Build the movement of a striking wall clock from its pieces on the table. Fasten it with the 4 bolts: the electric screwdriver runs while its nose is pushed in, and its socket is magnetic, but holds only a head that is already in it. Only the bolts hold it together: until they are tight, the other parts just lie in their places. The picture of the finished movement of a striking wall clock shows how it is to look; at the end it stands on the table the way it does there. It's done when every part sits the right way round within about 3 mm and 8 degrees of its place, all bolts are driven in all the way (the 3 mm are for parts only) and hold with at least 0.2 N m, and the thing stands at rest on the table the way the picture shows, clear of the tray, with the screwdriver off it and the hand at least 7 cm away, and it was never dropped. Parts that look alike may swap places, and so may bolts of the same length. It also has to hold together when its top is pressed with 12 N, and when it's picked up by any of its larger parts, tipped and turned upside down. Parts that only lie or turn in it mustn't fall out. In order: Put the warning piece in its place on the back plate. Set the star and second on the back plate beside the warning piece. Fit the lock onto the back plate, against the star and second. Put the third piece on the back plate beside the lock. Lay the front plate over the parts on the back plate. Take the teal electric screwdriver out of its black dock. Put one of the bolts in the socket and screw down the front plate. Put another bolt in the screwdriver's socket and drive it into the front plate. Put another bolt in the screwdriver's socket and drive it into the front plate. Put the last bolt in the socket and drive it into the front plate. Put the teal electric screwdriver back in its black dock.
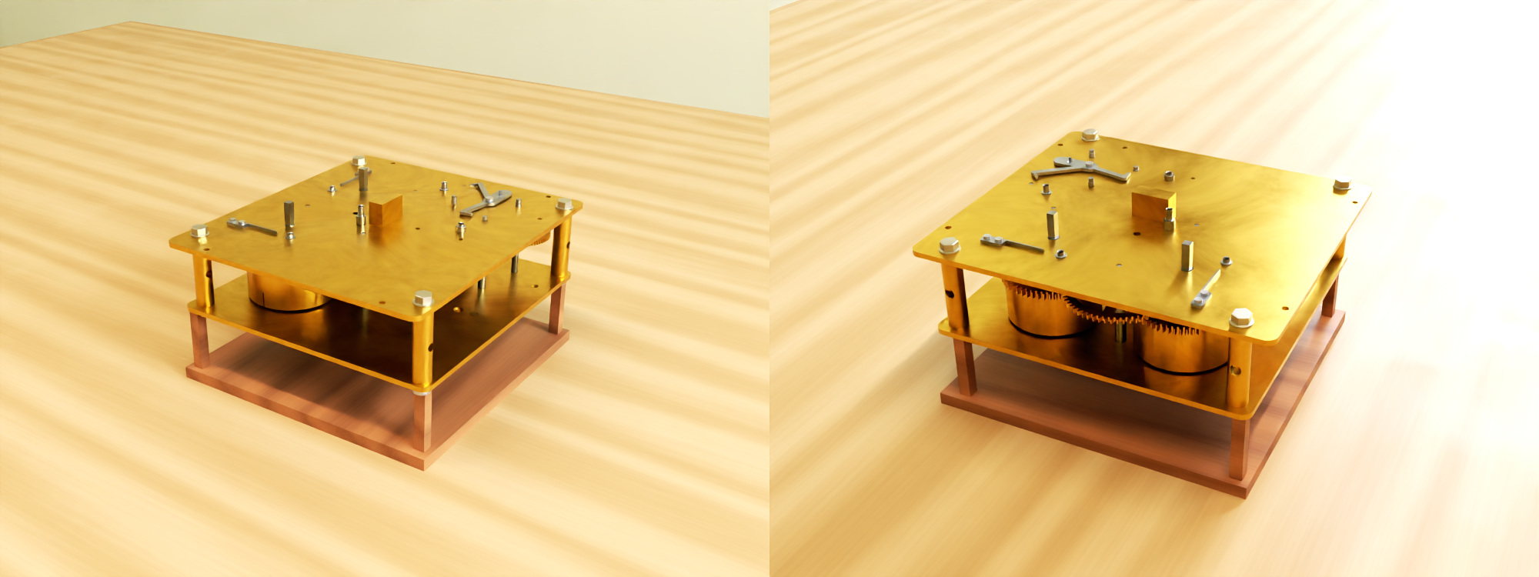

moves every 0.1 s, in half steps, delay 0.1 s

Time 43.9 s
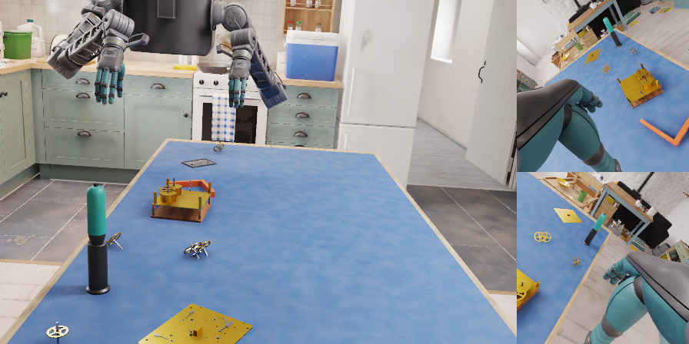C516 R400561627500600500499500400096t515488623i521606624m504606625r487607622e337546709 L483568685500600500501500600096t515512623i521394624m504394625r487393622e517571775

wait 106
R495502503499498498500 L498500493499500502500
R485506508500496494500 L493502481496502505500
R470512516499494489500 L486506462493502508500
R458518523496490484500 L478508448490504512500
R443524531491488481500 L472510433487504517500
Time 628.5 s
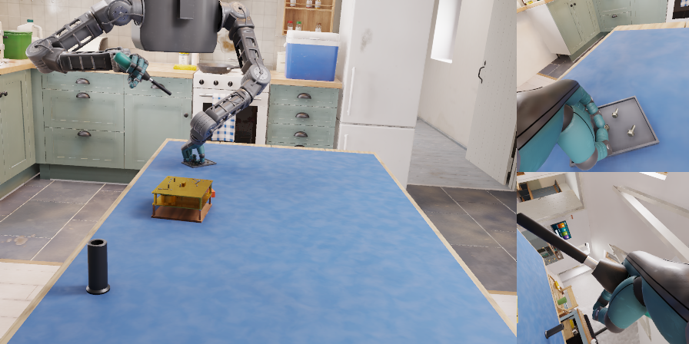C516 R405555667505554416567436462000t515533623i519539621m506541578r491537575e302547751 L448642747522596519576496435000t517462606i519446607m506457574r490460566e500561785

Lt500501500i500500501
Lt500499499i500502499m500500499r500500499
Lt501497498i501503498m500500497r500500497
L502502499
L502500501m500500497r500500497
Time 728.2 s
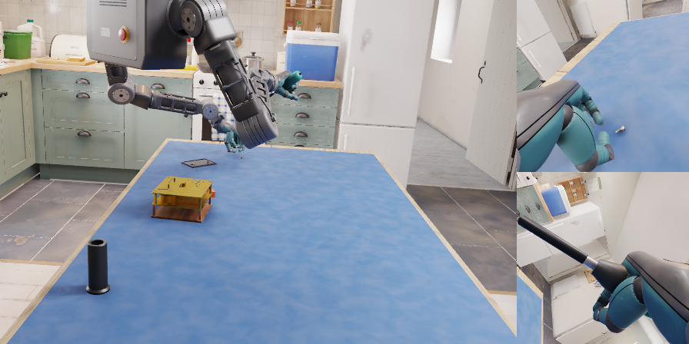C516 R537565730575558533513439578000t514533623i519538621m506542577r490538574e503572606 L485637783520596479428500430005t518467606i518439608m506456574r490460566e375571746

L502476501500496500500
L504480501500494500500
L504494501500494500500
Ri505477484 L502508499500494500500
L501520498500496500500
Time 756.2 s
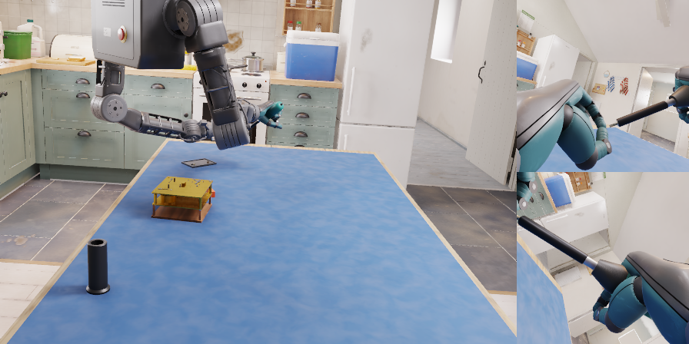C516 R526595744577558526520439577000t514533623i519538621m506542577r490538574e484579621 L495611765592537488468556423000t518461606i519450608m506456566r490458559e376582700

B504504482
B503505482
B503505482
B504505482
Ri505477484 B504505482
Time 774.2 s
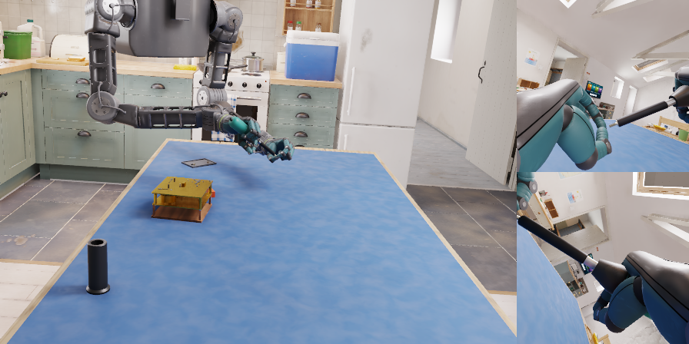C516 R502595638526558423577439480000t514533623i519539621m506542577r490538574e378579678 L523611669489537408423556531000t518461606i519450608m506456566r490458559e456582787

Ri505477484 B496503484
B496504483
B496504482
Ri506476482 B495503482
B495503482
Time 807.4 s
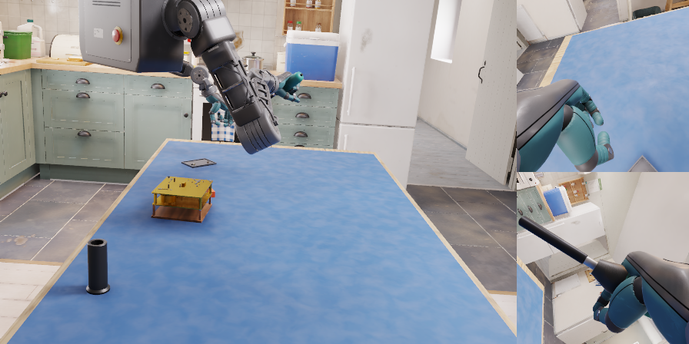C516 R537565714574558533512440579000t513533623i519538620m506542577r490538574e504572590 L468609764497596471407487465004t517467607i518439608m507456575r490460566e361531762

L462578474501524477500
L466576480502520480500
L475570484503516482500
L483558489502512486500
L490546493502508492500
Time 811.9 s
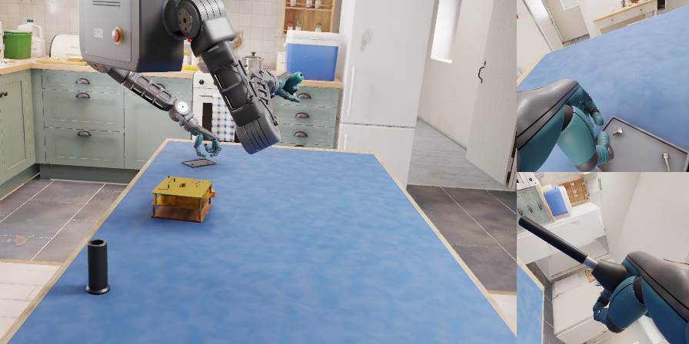C516 R537565714574558533512440579000t513533623i519538620m506542577r490538574e504572590 L458637756511595472401508488004t517467607i518439608m507456575r490460566e355544754

L508508481
L506512485500502500500
L503514488
L500514494
L501512498
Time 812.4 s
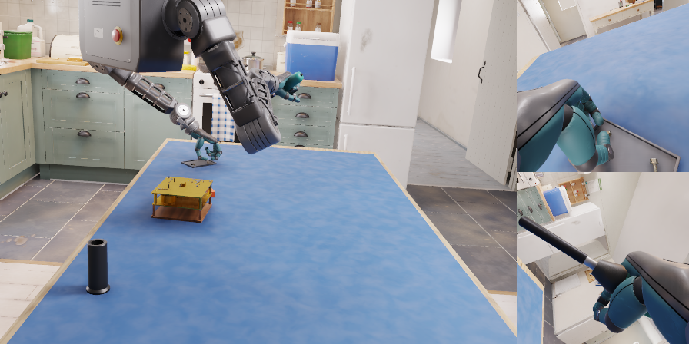C516 R537565714574558533512440579000t513533623i519538620m506542577r490538574e504572590 L459640751511595472401508489004t517467607i518439608m507456575r490460566e357545754

L502510501
L502506501
L500506500
hold
hold
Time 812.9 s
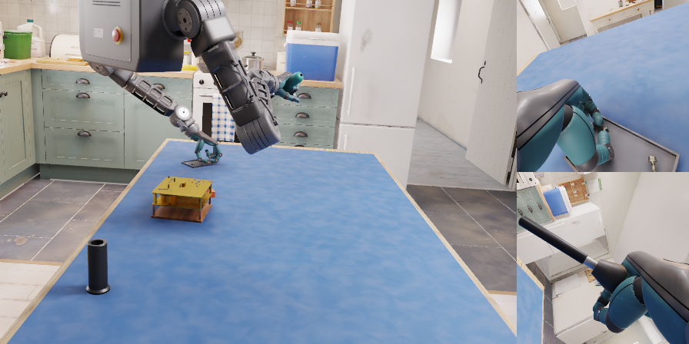C516 R537565714574558533512440579000t513533623i519538620m506542577r490538574e504572590 L459642751511595472401508489004t518467606i518439608m507456575r490460566e358547753

Lt499501501
hold
hold
Lt498500501i500501500
Lt499496501i501505500
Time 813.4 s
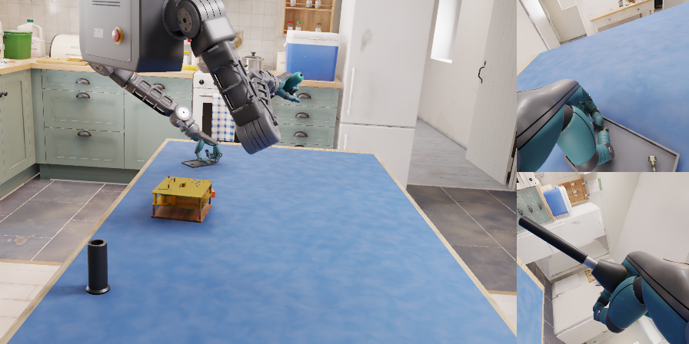C516 R537565714574558533512440579000t513533623i519538620m506542577r490538574e504572590 L459642751511595472401508489004t518467606i518440608m507456575r490460566e358547753

hold
Li501505500
Li500505500
Lt499499501i500505500
Lt499499501
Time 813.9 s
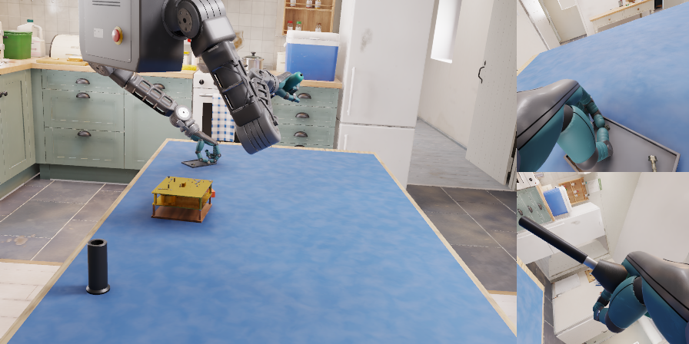C516 R537565714574558533512440579000t513533623i519538620m506542577r490538574e504572590 L459642751511595472401508489000t518462606i519446608m507456575r490460566e358547753

Lt499501501i500501500
Lt500500499i501502498m500501499
Lt500498498i501504497m500500497r500500497
hold
L498500499t500497499i500504498m500500497r500500497
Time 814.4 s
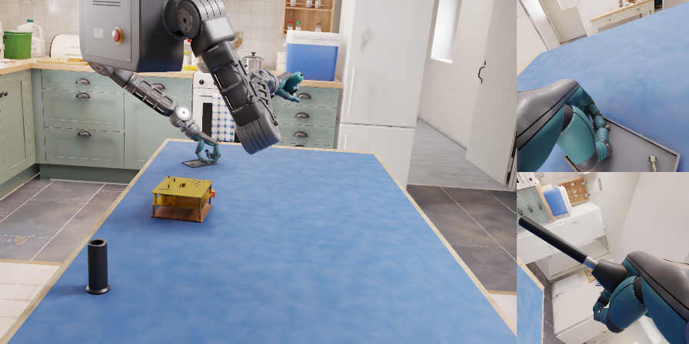C516 R537565714574558533512440579000t513533623i519538620m506542577r490538574e504572590 L459642751511595472401508489000t518462605i519448608m507456573r490460565e358547753

L498496499m500500497r500500497
L500492500m500500497
L502484501i501504498m500500497r500500497
L501478502m500500497r500499497
L501474502m500500497
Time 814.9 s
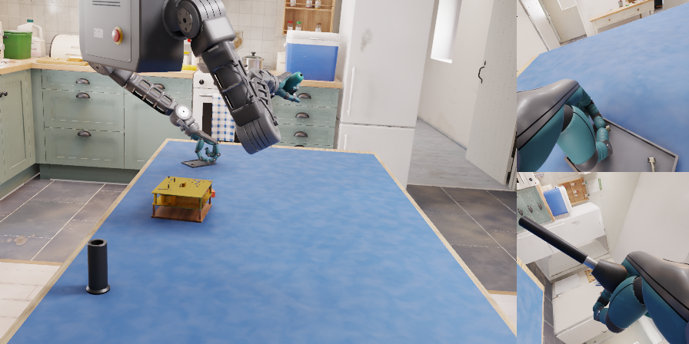C516 R537565714574558533512440579000t513533623i519538620m506542577r490538574e504572590 L459640751511595472401508489000t518463606i519449608m507456569r490460560e357546754

L499476502t500496498m500500497r500499498
L500482500m500500497r500499499
L500488500m500499498r500499499
Lr500499499
Lr500499499
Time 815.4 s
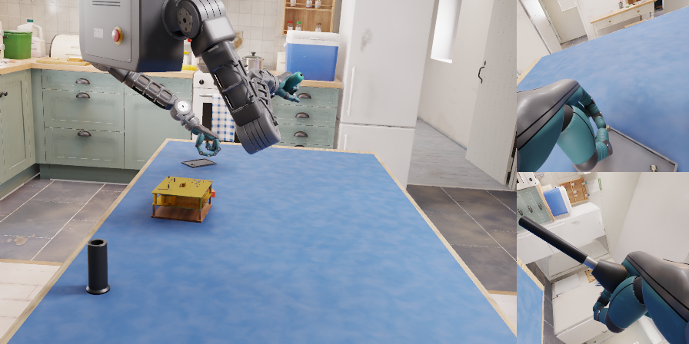C516 R537565714574558533512440579000t513533623i519538620m506542577r490538574e504572590 L459635751511595472401508489000t518463606i520449608m507456564r490458557e356542755

hold
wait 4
Lt501496498
hold
Li500503498
hold
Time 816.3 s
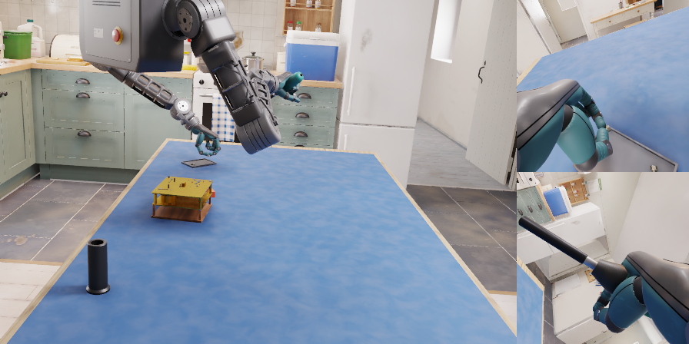C516 R537565714574558533512440579000t513533623i519538620m506542577r490538574e504572590 L459635751511595472401508489000t518463606i520449608m507455564r490457556e355542755

hold
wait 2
R499496504 L502492501
R495494509498502501500 L502482501e500486508
R491494522495504503500 L512464503497498503500
R486496533493508504500 L523448507492494506500
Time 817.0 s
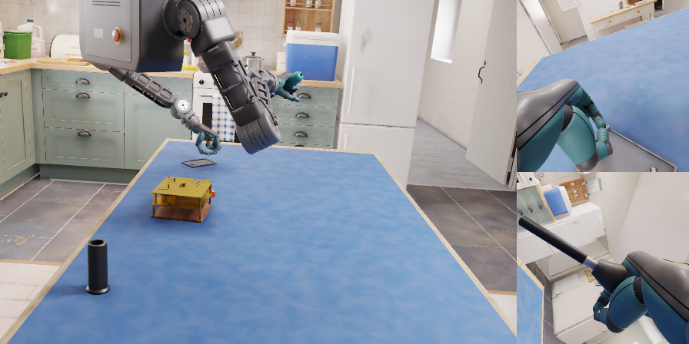C516 R537564714575558532512440579000t513533623i519538620m506542577r490538574e504572591 L459633751511595472401508489000t518463606i519449608m507455564r490457556e355541756

R483500543493508504500 L541438508489490509500
R476506545492508506500 L555434512485486514500
R475516543493508504500 L567432512480482517500
R474524538 L571436515478478518500
R473538527 L567442514477478520500e562486514
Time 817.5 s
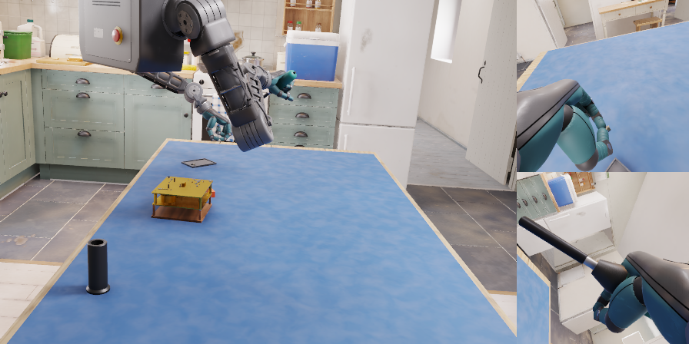C516 R531567725575562523520446582000t513533623i519538620m506542577r490538574e498575608 L472616754504591460403494477000t518463606i519449608m507455564r490457556e365536761

R477546514502496501500 L561448512478478518500
R480552504504494501500 L557452513476476516500
R485554495506492500500e493504473 L549458510475476515500
R487552494507492498500 L541464508473476513500
R489550495507492498500 L533472508472476508500
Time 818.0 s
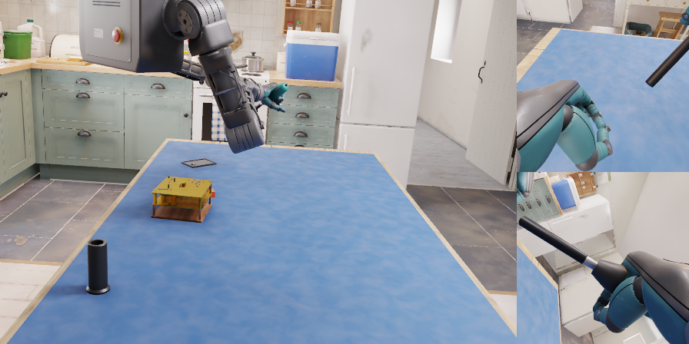C516 R526578728574561527517444581000t513533623i519538620m506542577r490538574e494577606 L486604756501582443411474462000t518463606i519449608m507455564r490457556e377534763

R488542498506494500500 L518488503471480506500
R489534501504494499500 L505500497468482501500
R490524505 L488518490467486499500
R489518507 L473536486466490496500
R486512511 L466546481466494494500
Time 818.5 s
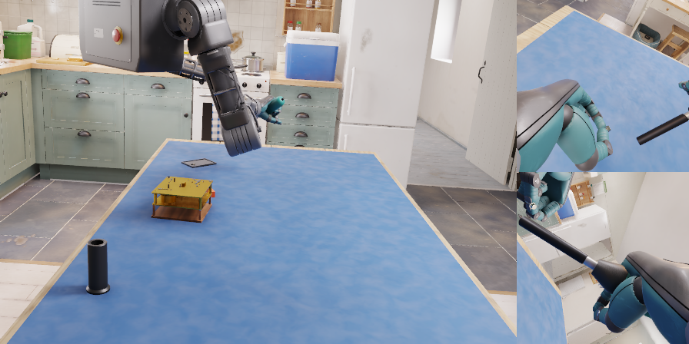C516 R523589728574558533512440579000t513533623i519538620m506542577r490538574e492578601 L490601755509563423420459456000t518462606i519449608m507455564r490457556e380537761

R488512511 L466548480471496493500
R488510511 L474540482479500494500
R488510513 L483528487485502495500
R488510513 L492514493
R488510513 L497506497496500499500
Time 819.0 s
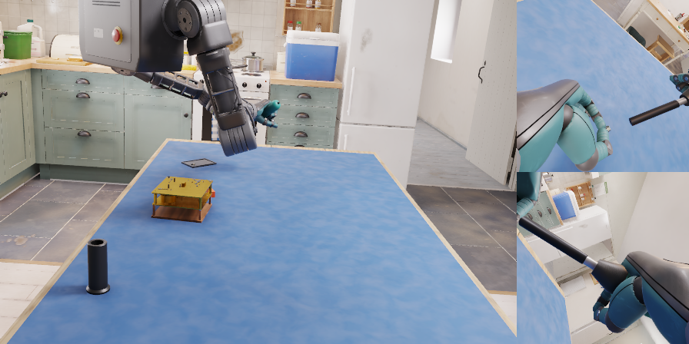C516 R520592731574558533512440579000t513533623i519538620m506542577r490538574e489579604 L483610750514543411419454465000t518462606i519449608m507455564r490457556e377546756

R488510511
R491508510
R493506508
R494504507
R495500503 Li501503499
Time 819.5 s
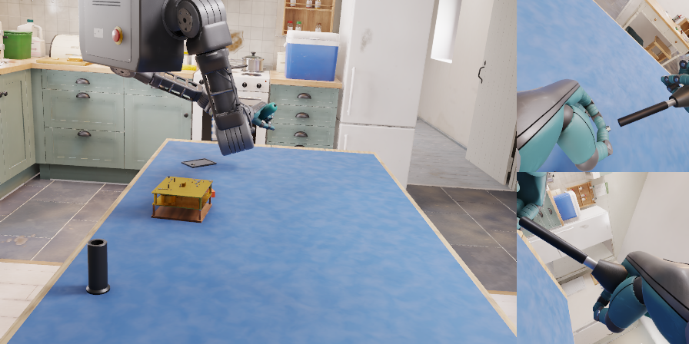C516 R517595734574558533512440579000t513533623i519538620m506542577r490538574e487579607 L482611750514541410418453466000t518462606i519449608m507455564r490457556e377547755

hold
hold
hold
hold
hold
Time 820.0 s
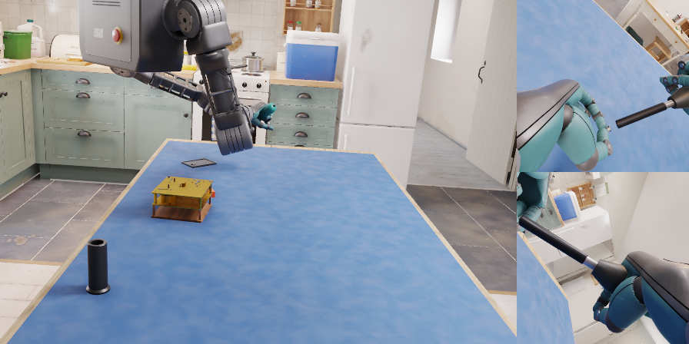C516 R517595734574558534512440579000t513533623i519538620m506542577r490538574e487579607 L482611750514542410418453466000t518463606i520449608m507455564r490457556e377547755

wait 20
Lt501495497
Ri505478485
hold
Ri505478484 Li500503498
Ri506477483 Lt501496498
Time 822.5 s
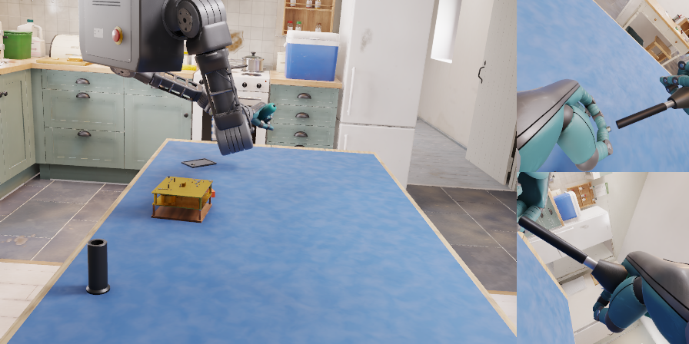C516 R517595734574558534512440579000t513533623i519539621m506542576r490538574e487579607 L482611750514542410418453466000t518462606i520449608m507455564r490457556e377547755

hold
Ri505478484
L503496497498500499500
L507494496496500499500t501495498
L507492496496498499500
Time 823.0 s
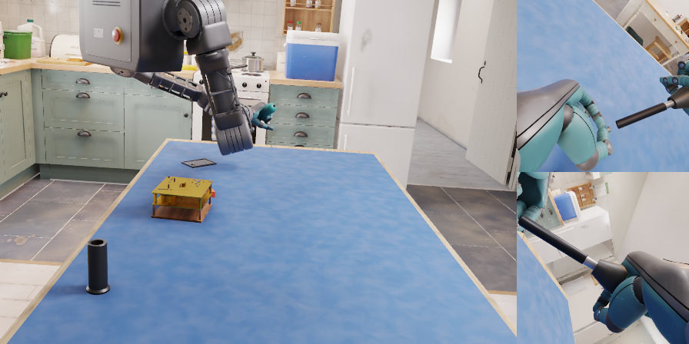C516 R517595734574558534512440579000t513533623i519538621m506542576r490538574e487579607 L482611749514541410418453466000t519462606i519449608m507455564r490457556e377547755

L507494498496498499500
L505496497
Le503494503
L502498499
hold
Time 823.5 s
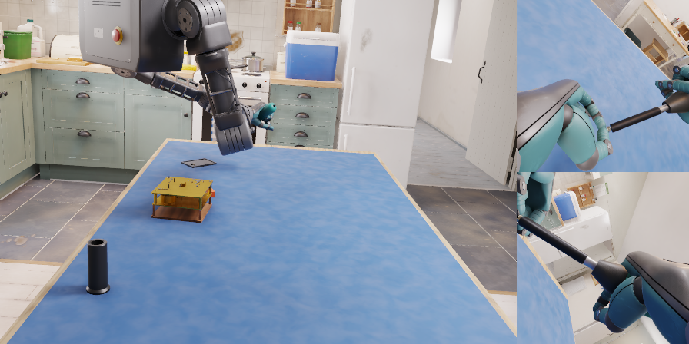C516 R517595734574558534512440579000t513533623i519538621m506542576r490538574e487579607 L484610748515539409418453466000t519462606i519449608m507455564r490457556e377547755

L500498500
hold
hold
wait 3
L502500499t501495497
hold
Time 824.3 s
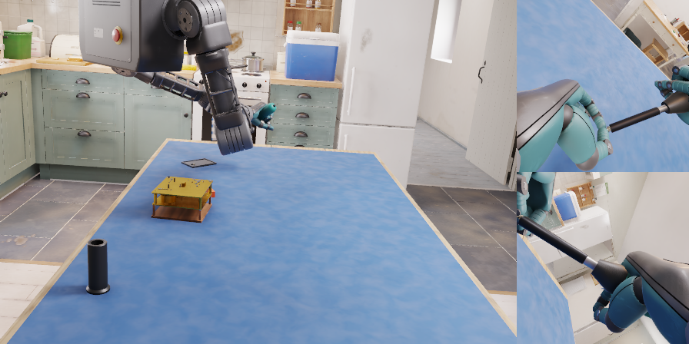C516 R517595734574558534512440579000t513533623i519538621m506542576r490538574e487579607 L484609748515539409418453466000t519462606i519449608m507455564r490457556e377547756

hold
hold
hold
hold
hold
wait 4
